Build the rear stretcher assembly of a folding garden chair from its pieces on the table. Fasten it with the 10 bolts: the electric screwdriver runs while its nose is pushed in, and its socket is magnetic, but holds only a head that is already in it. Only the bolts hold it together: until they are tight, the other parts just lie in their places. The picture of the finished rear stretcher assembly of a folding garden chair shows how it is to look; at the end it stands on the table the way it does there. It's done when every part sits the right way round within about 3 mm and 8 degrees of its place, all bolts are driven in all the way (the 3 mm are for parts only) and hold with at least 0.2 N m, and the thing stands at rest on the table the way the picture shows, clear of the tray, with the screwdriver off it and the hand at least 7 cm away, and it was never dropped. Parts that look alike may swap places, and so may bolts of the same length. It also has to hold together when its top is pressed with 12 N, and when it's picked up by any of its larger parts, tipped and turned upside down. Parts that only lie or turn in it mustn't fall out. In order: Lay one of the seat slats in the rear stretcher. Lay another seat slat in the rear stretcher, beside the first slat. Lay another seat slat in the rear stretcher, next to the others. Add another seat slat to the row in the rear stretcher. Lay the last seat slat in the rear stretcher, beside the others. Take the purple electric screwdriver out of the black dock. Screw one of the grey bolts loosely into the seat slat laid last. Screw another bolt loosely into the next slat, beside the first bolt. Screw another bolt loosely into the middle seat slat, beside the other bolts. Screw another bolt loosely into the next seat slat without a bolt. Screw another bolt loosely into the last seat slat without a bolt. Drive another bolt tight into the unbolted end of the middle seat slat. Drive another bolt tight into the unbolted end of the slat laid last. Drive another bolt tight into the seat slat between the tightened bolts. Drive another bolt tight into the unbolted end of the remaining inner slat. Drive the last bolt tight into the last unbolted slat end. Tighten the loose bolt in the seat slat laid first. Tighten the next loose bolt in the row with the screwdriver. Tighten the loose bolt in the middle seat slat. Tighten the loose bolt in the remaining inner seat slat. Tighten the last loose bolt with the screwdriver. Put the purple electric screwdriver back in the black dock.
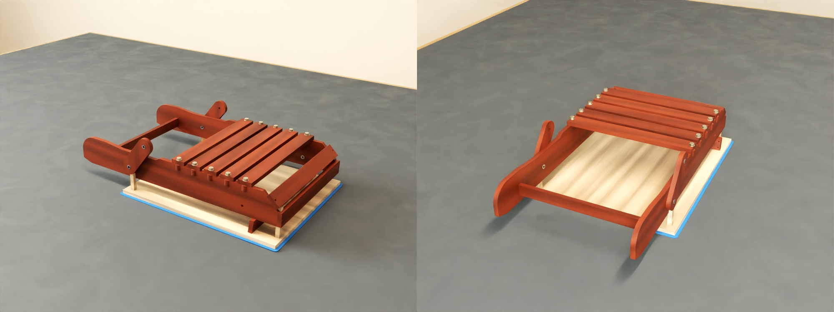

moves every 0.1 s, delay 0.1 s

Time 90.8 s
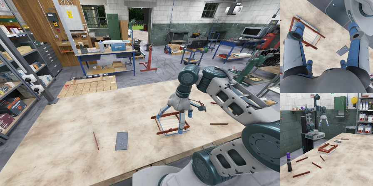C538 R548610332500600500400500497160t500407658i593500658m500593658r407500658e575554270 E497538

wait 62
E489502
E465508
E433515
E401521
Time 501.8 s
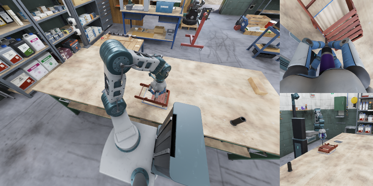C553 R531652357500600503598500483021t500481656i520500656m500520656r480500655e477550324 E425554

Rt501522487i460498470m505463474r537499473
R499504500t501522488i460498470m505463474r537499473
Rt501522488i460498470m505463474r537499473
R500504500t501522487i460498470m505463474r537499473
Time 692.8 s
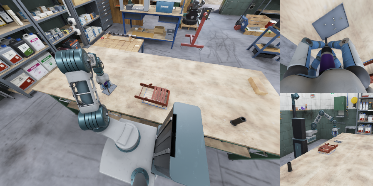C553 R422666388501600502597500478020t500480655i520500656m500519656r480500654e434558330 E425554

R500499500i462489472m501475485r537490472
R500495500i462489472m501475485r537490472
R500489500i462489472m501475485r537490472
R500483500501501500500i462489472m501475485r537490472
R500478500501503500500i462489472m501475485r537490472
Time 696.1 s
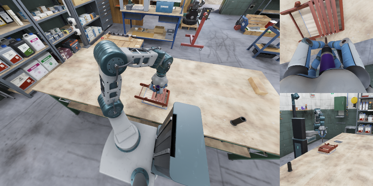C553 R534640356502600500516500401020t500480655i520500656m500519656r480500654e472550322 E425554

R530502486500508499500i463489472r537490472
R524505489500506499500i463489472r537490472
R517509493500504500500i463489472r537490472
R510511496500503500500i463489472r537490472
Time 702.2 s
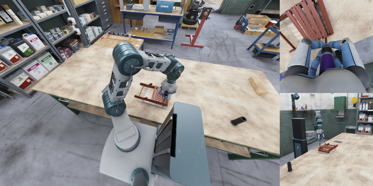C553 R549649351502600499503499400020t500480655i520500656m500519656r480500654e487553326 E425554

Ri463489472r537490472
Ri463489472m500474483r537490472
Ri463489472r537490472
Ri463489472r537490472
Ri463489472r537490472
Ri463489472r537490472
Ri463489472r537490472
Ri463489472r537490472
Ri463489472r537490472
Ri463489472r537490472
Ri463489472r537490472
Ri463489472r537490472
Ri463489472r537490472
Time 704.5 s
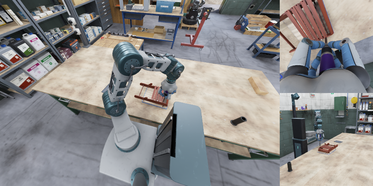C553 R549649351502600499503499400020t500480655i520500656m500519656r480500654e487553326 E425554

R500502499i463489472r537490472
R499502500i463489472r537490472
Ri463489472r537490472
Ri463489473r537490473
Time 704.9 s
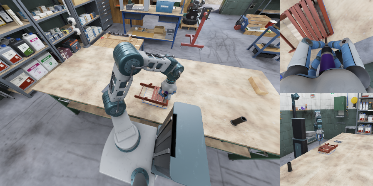C553 R549650351503600499503499400020t500480655i520500656m500519655r480500654e487553326 E425554

Ri463489472r537490472
Ri463489472r537490472
Ri463489472r537490472
Ri463489473r537490473
Ri463489473r537490473
Ri463489472r537490472
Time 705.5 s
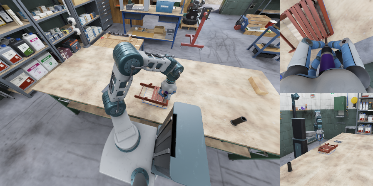C553 R549650351503600499503499400020t500480655i520500656m500519655r480500654e487553326 E425554

Ri463489472r537490472
R499500500i463489472r537490472
R499500501i463489473r537490473
Ri463489473r537490473
Ri463489472r537490472
R499500500i463489472r537490472
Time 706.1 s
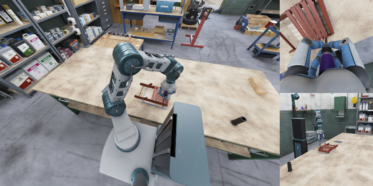C553 R548650351503600499503499400020t500480655i520500656m500519655r480500654e487553326 E425554

R499500499i463489472r537490472
Ri463489473r537490473
R500499498i463489473r537490473
R501499499i463489473r537490473
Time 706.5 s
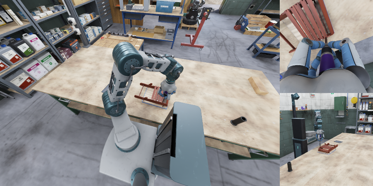C553 R548650351503600499503499400020t500480655i520500656m500519655r480500654e487553326 E425554

R502499500i463489473r537490473
R502500501i463489473r537490473
R500500501i463489472r537490472
R499500501i463489472r537490472
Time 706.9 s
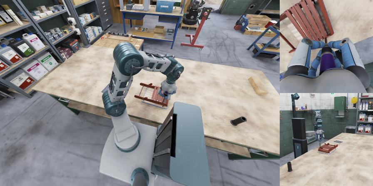C553 R549650351502600499503499400020t500480655i520500656m500519655r480500654e487553326 E425554

Ri463489472r537490472
R499500500i463489473r537490473
Ri463489473r537490473
Ri463489473r537490473
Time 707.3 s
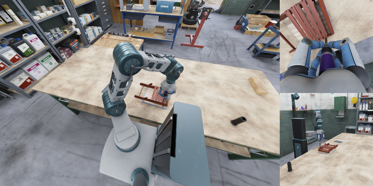C553 R548650351502600499503499400020t500480655i520500656m500519655r480500654e487553326 E425554

Ri463489472r537490472
Ri463489472r537490472
Ri463489472r537490472
Ri463489473r537490473
Ri463489473r537490473
Ri463489472r537490472
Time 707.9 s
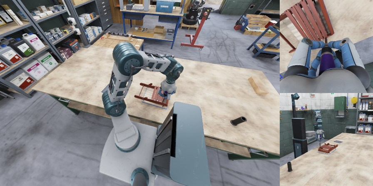C553 R548650351503600499503499400020t500480655i520500656m500519655r480500654e487553326 E425554

R500502500i463489472r537490472
R500503499i463489472r537490472
R500505499i463489473r537490473
R500506500t500525485i463489473r537490473
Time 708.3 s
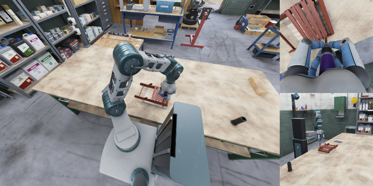C553 R548650351503600499503499400020t500480655i520500656m500519655r480500654e487553326 E425554

Ri463489473m500473483r537490473
Ri463489473r537490473
R500503499i463489473r537490473
Ri463489473r537490473
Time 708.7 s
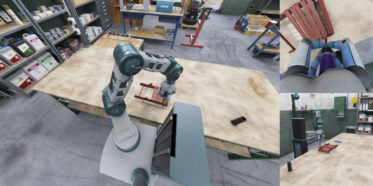C553 R548651351503600499503499400020t500480655i520500656m500519655r480500654e488553327 E425554

R500504499i463489473r537490473
Ri463489473r537490473
Ri463489473r537490473
Ri463489473r537490473
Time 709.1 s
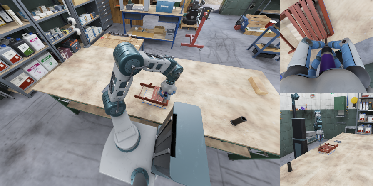C553 R549651351503600499503499400020t500480655i520500656m500519655r480500654e488553326 E425554

Ri463489473r537490473
Ri463489473r537490473
Ri463489473r537490473
Ri463489473r537490473
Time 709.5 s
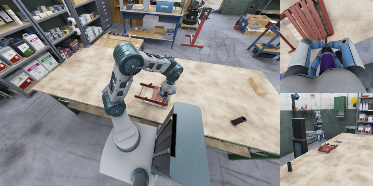C553 R549651351503600499503499400020t500480655i520500656m500519655r480500654e488553326 E425554

Ri463489473r537490473
Ri463489473r537490473
Ri463489473r537490473
Ri463489473r537490473
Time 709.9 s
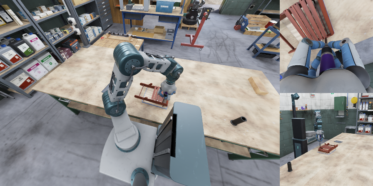C553 R549651351503600499503499400020t500480655i520500656m500519655r480500654e488553326 E425554

Ri463489473r537490473
Ri463489473r537490473
Ri463489473r537490473
Ri463489473r537490473
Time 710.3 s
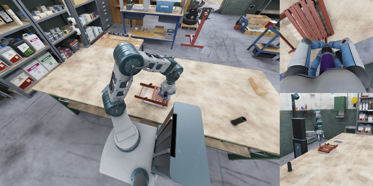C553 R548651351503600499503499400020t500480655i520500656m500519655r480500654e488553326 E425554

Ri463489473r537490473
Ri463489473r537490473
Ri463489473r537490473
R500502500i463489473r537490473
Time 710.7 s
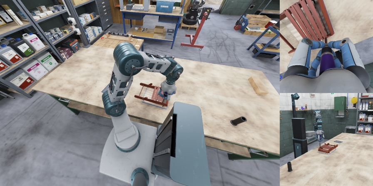C553 R548651351503600499503499400020t500480655i520500656m500519655r480500654e488553326 E425554

R500500500i463489473r537490473
R499499500i463489473r537490473
R499499500i463489473r537490473
Ri463489473r537490473
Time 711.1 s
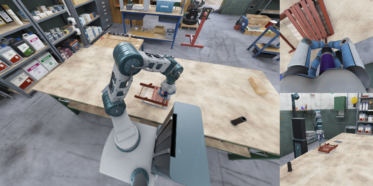C553 R548651351503600499503499400020t500480655i520500656m500519655r480500654e487553326 E425554

Ri463489472r537490472
Ri463489472r537490472
Ri463489472r537490472
Ri463489473r537490473
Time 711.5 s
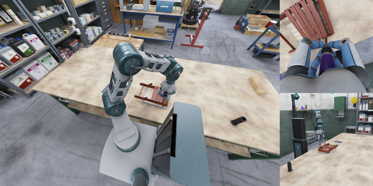C553 R548651351503600499503499400020t500480655i520500656m500519655r480500654e487553326 E425554

Ri463489473r537490473
Ri463489473r537490473
Ri463489472r537490472
Ri463489472r537490472
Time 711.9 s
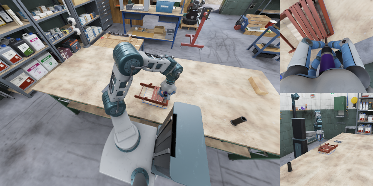C553 R548651351503600499503499400020t500480655i520500656m500519655r480500654e487553326 E425554

Ri463489473r537490473
Ri463489473r537490473
Ri463489473r537490473
Ri463489472r537490472
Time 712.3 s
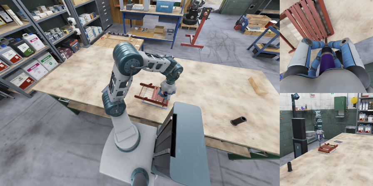C553 R548651351503600499503499400020t500480655i520500656m500519655r480500654e487553326 E425554

Ri463489472r537490472
Ri463489473r537490473
Ri463489473r537490473
Ri463489473r537490473
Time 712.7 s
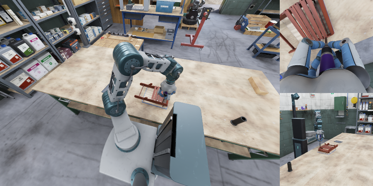C553 R548651351503600499503499400020t500480655i520500656m500519655r480500654e487553326 E425554

Ri463489473r537490473
Ri463489473r537490473
Ri463489473r537490473
Ri463489473r537490473
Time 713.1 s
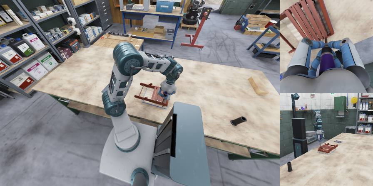C553 R548651351503600499503499400020t500480655i520500656m500519655r480500654e487553326 E425554

Ri463489473r537490473
Ri463489473r537490473
Ri463489473r537490473
Ri463489473r537490473
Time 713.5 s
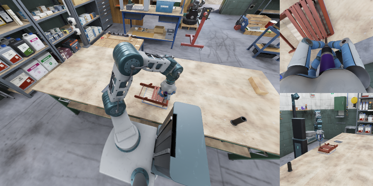C553 R548651351503600499503499400020t500480655i520500656m500519655r480500654e487553326 E425554

Ri463489473r537490473
Ri463489473r537490473
Ri463489473r537490473
Ri463489473r537490473
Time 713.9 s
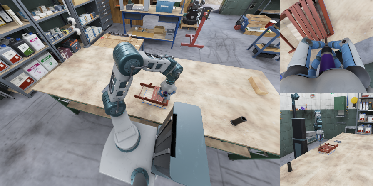C553 R548651351503600499503499400020t500480655i520500656m500519655r480500654e487553326 E425554

Ri463489473r537490473
Ri463489473r537490473
Ri463489473r537490473
Ri463489473r537490473
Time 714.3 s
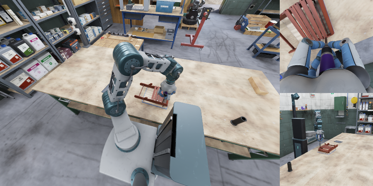C553 R548651351503600499503499400020t500480655i520500656m500519655r480500654e487553326 E425554

Ri463489473r537490473
Ri463489473r537490473
Ri463489473r537490473
Ri463489473r537490473
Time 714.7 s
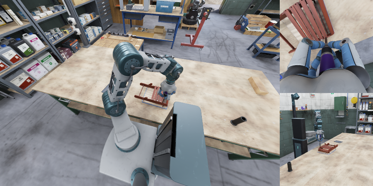C553 R548651351503600499503499400020t500480655i520500656m500519655r480500654e487553326 E425554

Ri463489473r537490473
Ri463489473r537490473
Ri463489473r537490473
Ri463489473r537490473
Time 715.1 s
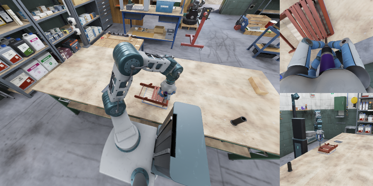C553 R548651351503600499503499400020t500480655i520500656m500519655r480500654e487553326 E425554

Ri463489473r537490473
Ri463489473r537490473
Ri463489473r537490473
Ri463489473r537490473
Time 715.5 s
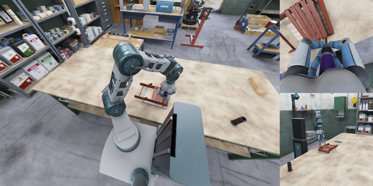C553 R548651351503600499503499400020t500480655i520500656m500519655r480500654e487553326 E425554

Ri463489473r537490473
Ri463489473r537490473
Ri463489473r537490473
Ri463489473r537490473
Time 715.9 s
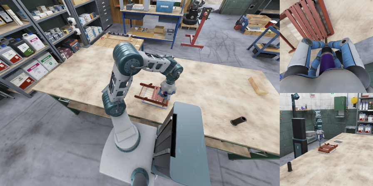C553 R548651351503600499503499400020t500480655i520500656m500519655r480500654e487553326 E425554

Ri463489473r537490473
Ri463489473r537490473
Ri463489473r537490473
Ri463489473r537490473
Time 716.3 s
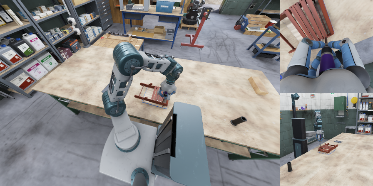C553 R548651351503600499503499400020t500480655i520500656m500519655r480500654e487553326 E425554

Ri463489473r537490473
Ri463489473r537490473
Ri463489473r537490473
Ri463489473r537490473
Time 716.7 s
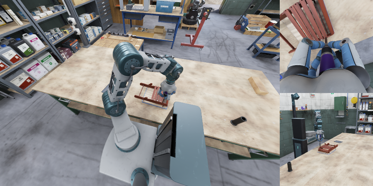C553 R548651351503600499503499400020t500480655i520500656m500519655r480500654e487553326 E425554

Ri463489473r537490473
Ri463489473r537490473
Ri463489473r537490473
Ri463489473r537490473
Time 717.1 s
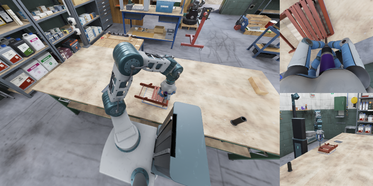C553 R548651351503600499503499400020t500480655i520500656m500519655r480500654e487553326 E425554

Ri463489473r537490473
Ri463489473r537490473
Ri463489473r537490473
Ri463489473r537490473
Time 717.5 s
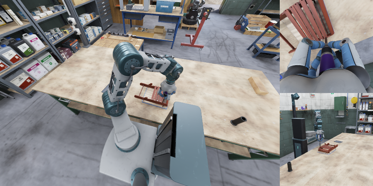C553 R548651351503600499503499400020t500480655i520500656m500519655r480500654e487553326 E425554

Ri463489473r537490473
Ri463489473r537490473
Ri463489473r537490473
Ri463489473r537490473
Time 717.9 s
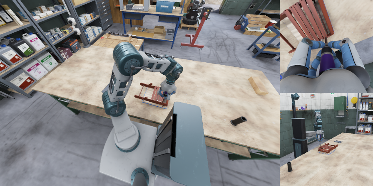C553 R548651351503600499503499400020t500480655i520500656m500519655r480500654e487553326 E425554

Ri463489473r537490473
Ri463489473r537490473
Ri463489473r537490473
Ri463489473r537490473
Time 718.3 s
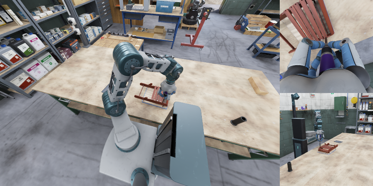C553 R548651351503600499503499400020t500480655i520500656m500519655r480500654e487553326 E425554

Ri463489473r537490473
Ri463489473r537490473
Ri463489473r537490473
Ri463489473r537490473
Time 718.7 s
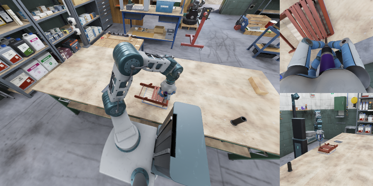C553 R548651351503600499503499400020t500480655i520500656m500519655r480500654e487553326 E425554

Ri463489473r537490473
Ri463489473r537490473
Ri463489473r537490473
Ri463489473r537490473
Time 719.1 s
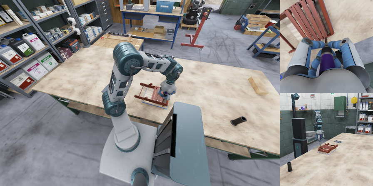C553 R548651351503600499503499400020t500480655i520500656m500519655r480500654e487553326 E425554

Ri463489473r537490473
Ri463489473r537490473
R500499499i463489473r537490473
R500497499i463489473r537490473
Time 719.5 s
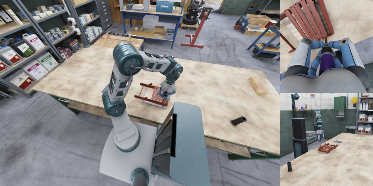C553 R548651351503600499503499400020t500480655i520500656m500519655r480500654e487553326 E425554

R500495499i463489473r537490473
R500492500i463489473r537490473
R500489500i463489473r537490473
R499487501i463489473r537490473
